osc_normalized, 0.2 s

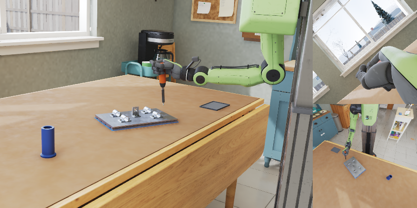R 506 -202 217, 75 66 -12, 66 -71 25, 0, tips 35 65 102, 20 40 65, 5 39 65, -10 37 59. Base. Camera 5 1269 466, 29 -92 -25, -95 -31 5

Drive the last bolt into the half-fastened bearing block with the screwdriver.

[0.088, -0.015, 0.052, 0.140, 0.002, -0.010, 1.00, 0.000, 0.000, 0.000, 0.000, 0.000, 0.000, 0.000, 0.000, 0.000, 0.000, 0.000, 0.000, 0.000, 0.000, 0.000]
